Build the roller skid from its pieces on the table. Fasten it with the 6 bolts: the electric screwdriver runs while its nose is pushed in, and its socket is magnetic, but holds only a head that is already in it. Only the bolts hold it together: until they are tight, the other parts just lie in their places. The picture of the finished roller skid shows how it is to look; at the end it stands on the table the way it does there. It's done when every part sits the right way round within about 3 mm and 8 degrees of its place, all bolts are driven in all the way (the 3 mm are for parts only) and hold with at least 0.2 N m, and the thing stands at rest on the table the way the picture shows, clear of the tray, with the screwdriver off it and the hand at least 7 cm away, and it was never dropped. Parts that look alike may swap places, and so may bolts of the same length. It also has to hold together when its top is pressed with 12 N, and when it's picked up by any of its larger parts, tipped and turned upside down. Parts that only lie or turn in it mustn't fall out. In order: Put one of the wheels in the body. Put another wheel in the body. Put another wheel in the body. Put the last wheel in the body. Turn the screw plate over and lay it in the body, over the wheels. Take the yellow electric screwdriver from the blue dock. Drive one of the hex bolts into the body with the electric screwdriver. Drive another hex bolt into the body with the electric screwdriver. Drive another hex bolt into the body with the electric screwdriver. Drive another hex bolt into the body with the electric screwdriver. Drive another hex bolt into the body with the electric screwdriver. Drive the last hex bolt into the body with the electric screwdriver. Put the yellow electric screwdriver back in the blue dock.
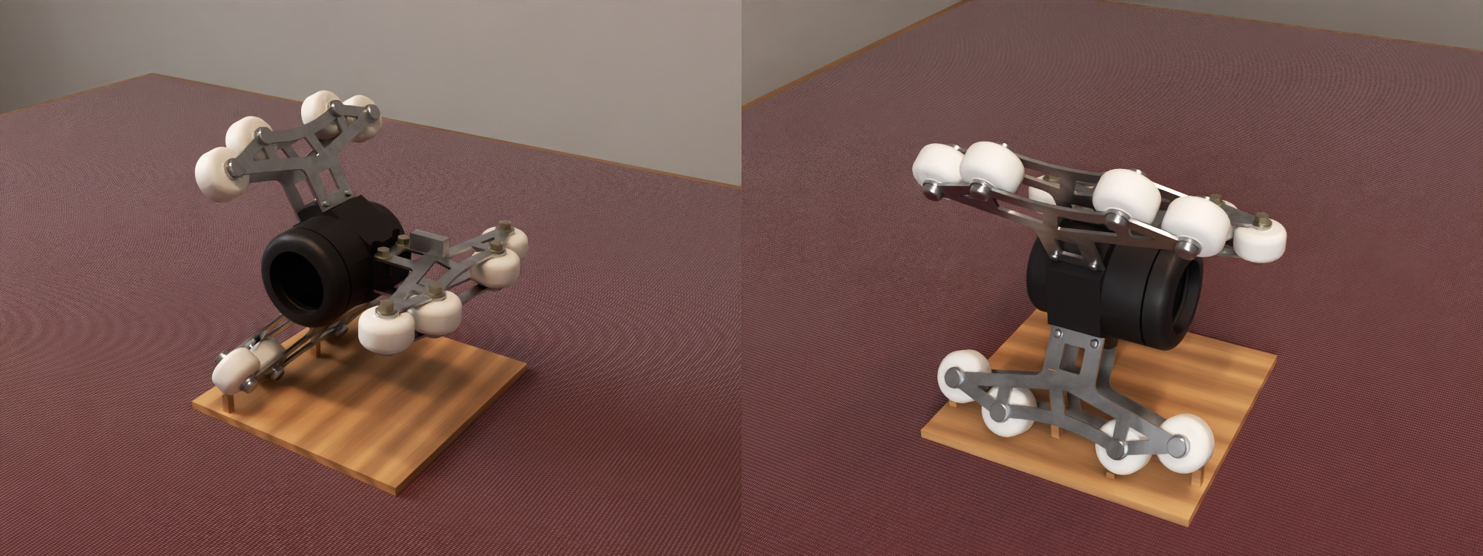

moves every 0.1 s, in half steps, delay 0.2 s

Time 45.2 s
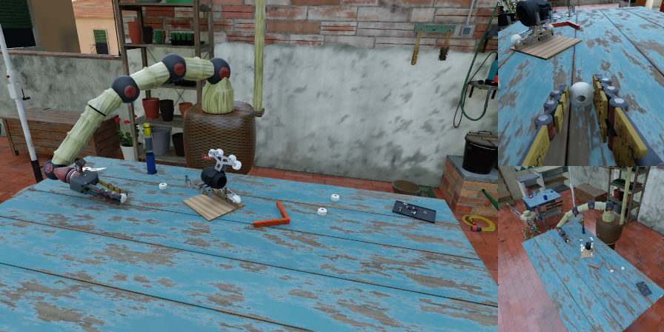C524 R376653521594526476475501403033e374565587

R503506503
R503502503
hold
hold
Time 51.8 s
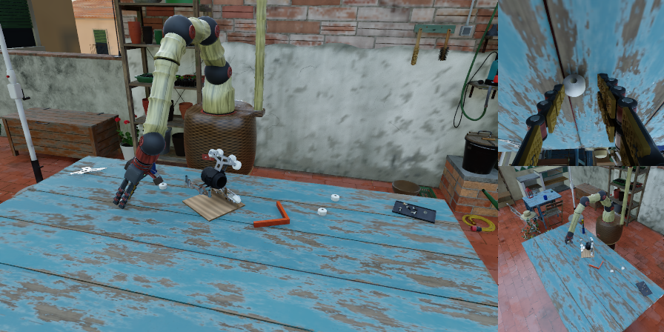C524 R383654518443581516474500403046e438511565

R501500501510500534500
R501500504509500527500
R500498503506500521500
R498496504504500513500
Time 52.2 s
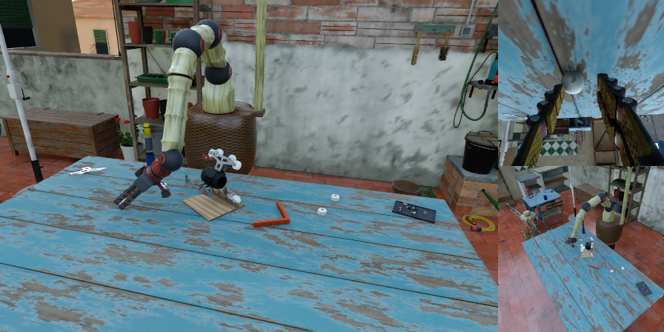C524 R384655517425563520474500403046e445522560

R498498504501500507500
hold
hold
hold
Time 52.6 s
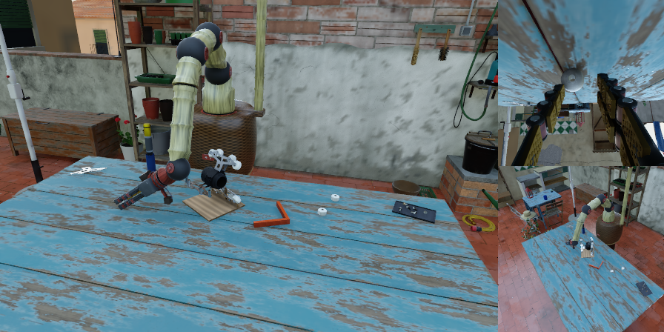C524 R384655517420556522474500404046e447525559

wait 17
R498500507
R495506513
R492510518
R491510519
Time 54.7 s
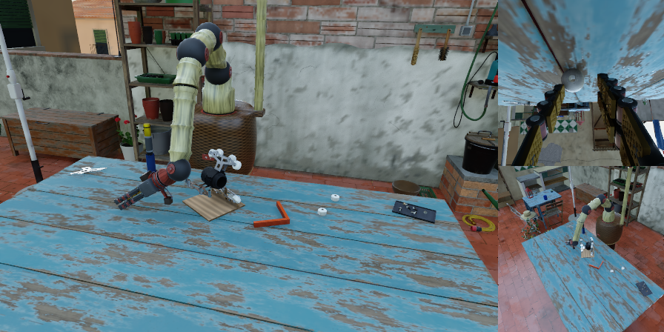C524 R384655518420556522474500403046e447525559

R494506517
R495504510
R497500506
hold
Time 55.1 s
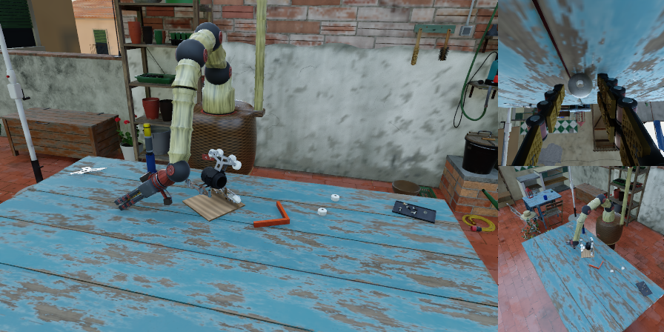C524 R383658521420556522474500403046e446526559

R499496501501500499483
hold
hold
hold
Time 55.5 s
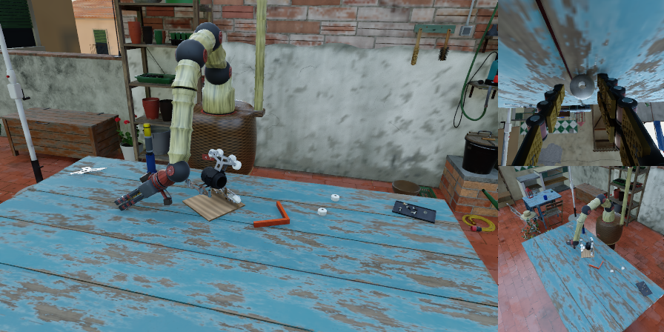C524 R382658521420556522474501403046e446526559

hold
hold
hold
hold
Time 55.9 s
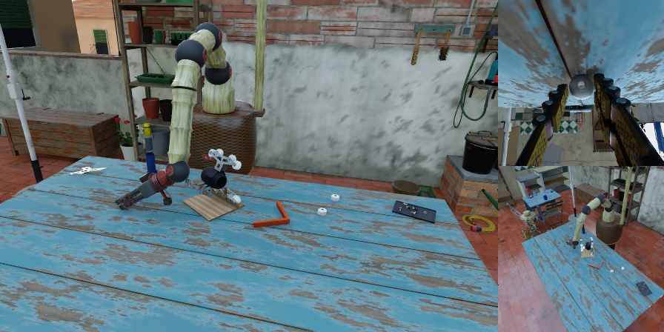C524 R382658521420556522474501403033e445526559

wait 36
R500490503
R503480503
R507462502497500494500
R513446502495502486500
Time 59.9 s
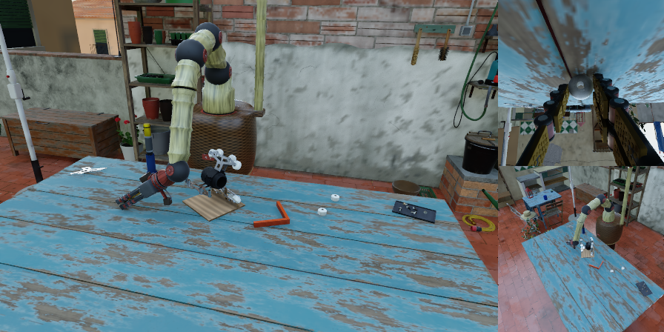C524 R382657521420556522474501403033e446525560

R531432496494506476500
R551426491493506469500
R566430486489506464500
R569440486489508464500
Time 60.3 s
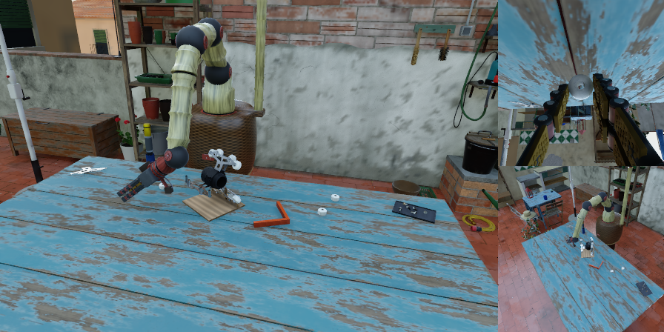C524 R388645521428566521473500404033e447507566

R567448484490508463500
R566456483489508461500
R564462484487506463500
R563466488487506463500
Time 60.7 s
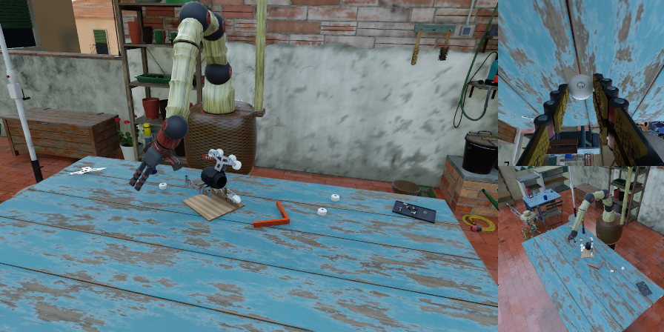C524 R403633517449584517469500405033e448491574

R564466490486506464500
R563468488486508464500
R563470488486508464500
R561474490486506461500
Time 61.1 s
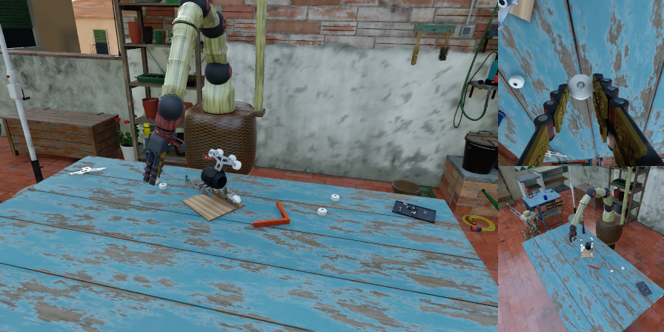C524 R417626515473596510465500406033e448482581

R564476490485506463500
R564476487483506464500
R567480487483506464500
R567482487483506464500
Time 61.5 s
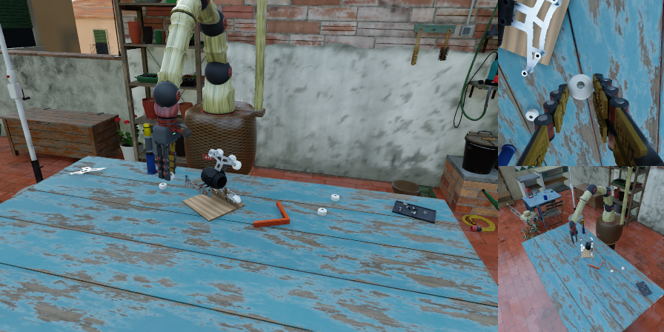C524 R432621512499600500460500408033e446476587

R569486486483506464500
R570490485483506464500
R571498486483504464500
R573504487482504465500
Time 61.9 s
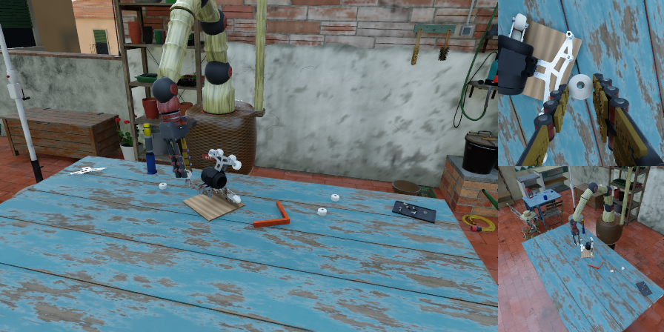C524 R447618509524596488456500410033e446476590

R558516490482506468500
R540526493486506473500
R520528498489504483500
R504522499495502491500
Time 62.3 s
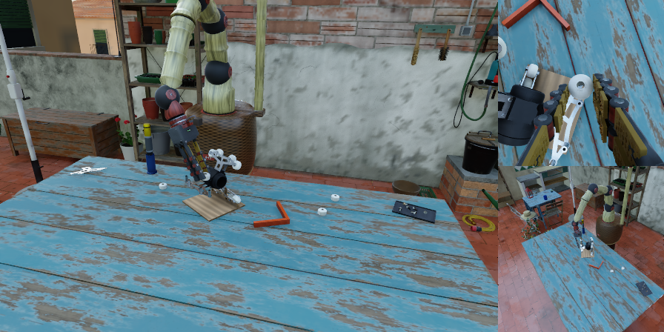C524 R461621506545586476453500412033e445481589

R500516503
R499508501499500499500
R499504501
R498502504
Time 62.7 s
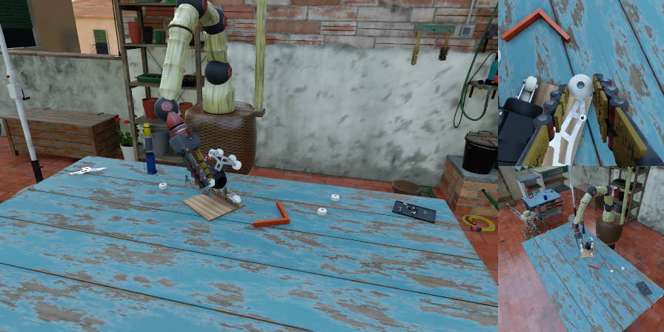C524 R463626505550582473452500412033e443485587

hold
hold
hold
hold
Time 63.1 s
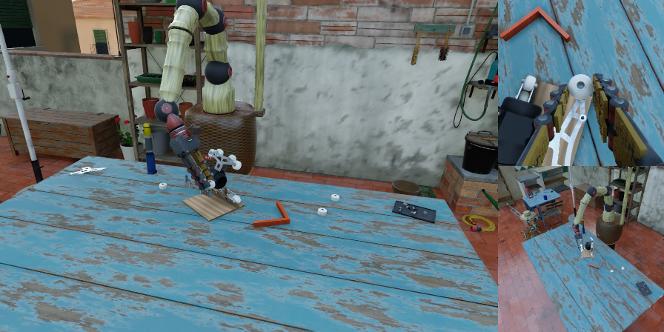C524 R463626506550582473452500412033e443486587

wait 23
R497498503
R496500501
R497502503
R497502503
R498502504
R498502504
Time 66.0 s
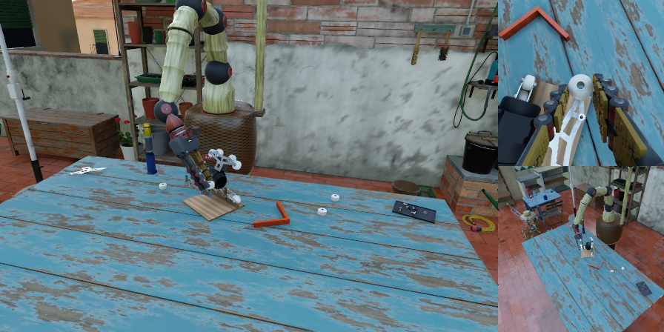C524 R462627506550582473452500412033e443486587

R498504504
R497504503
R499504501
R500504503
